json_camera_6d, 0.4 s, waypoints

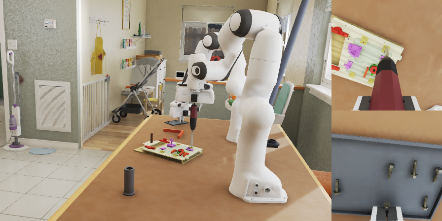R 107 73 2329, -4 98 21, 72 -12 68, 2. L 148 -10 1714, -5 98 22, 99 8 -15, 34. Camera 590, 4 -98 -22
{"right": {"position": [0.107, 0.073, 2.329], "rotation": [-0.690, -0.174, 0.703, 0.723, -0.117, 0.681], "gripper": 0.002}, "left": {"position": [0.148, -0.010, 1.714], "rotation": [0.162, -0.207, 0.965, 0.986, 0.080, -0.148], "gripper": 0.034}}

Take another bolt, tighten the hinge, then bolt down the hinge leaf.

{"right": {"position": [0.106, 0.050, 2.299], "rotation": [-0.575, -0.164, 0.802, 0.817, -0.064, 0.573], "gripper": 0.000}, "left": {"position": [0.149, -0.006, 1.714], "rotation": [0.161, -0.208, 0.965, 0.986, 0.079, -0.148], "gripper": 0.000}}
